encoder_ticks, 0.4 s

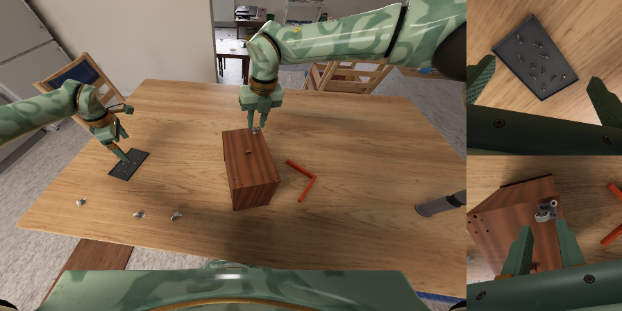R joints 116 17 -114 84 -97 88 25, 529 -73 225, 0 1 -100, 18 -98 -1, 28. L joints 85 58 -89 79 -123 94 -74, 531 414 109, 0 0 -100, -93 -38 0, 108. Torso joints 301. Base. Head 0 54. Camera 154 0 567, 59 0 -81, 0 -100 0
3372,2238,754,3006,948,3055,2331,28,3018,2711,1037,2952,648,3115,1204,108,301,0,0,2048,2048,2662

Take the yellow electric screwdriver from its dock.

3381,2272,750,3045,939,3047,2331,33,3018,2711,1037,2953,647,3115,1205,108,301,0,0,2048,2048,2660
